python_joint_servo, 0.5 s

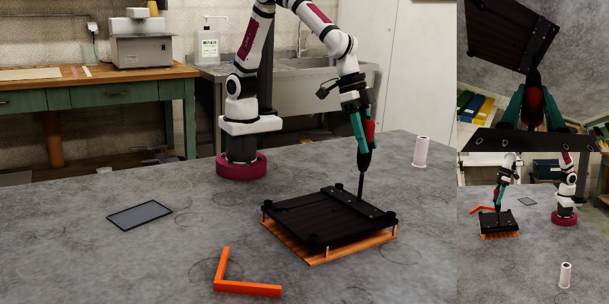R joints -15 18 106 -5 40 -23, 439 133 210, 34 15 -93, -40 92 0, 34. Camera 1182 -538 537, -87 36 -34, 38 92 0
arm.servo_j([-0.265, 0.308, 1.854, -0.083, 0.700, -0.397])
arm.gripper.move(0.034)

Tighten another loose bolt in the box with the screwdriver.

arm.servo_j([-0.255, 0.305, 1.845, -0.059, 0.723, -0.467])
arm.gripper.move(0.000)
